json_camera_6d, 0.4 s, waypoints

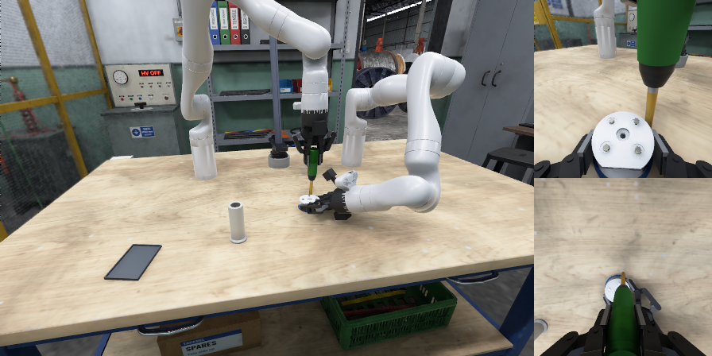R 142 -63 763, 5 92 40, 99 -11 12, 29. L 144 80 796, -63 14 77, 71 -30 63, 65. Camera 415, -2 -91 -40
{"right": {"position": [0.142, -0.063, 0.763], "rotation": [-0.156, -0.386, 0.909, 0.986, -0.108, 0.123], "gripper": 0.029}, "left": {"position": [0.144, 0.080, 0.796], "rotation": [-0.318, -0.944, -0.088, 0.713, -0.300, 0.634], "gripper": 0.065}}

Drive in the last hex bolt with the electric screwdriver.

{"right": {"position": [0.134, -0.056, 0.765], "rotation": [-0.156, -0.394, 0.906, 0.987, -0.082, 0.135], "gripper": 0.000}, "left": {"position": [0.145, 0.081, 0.796], "rotation": [-0.322, -0.943, -0.088, 0.710, -0.302, 0.636], "gripper": 0.060}}
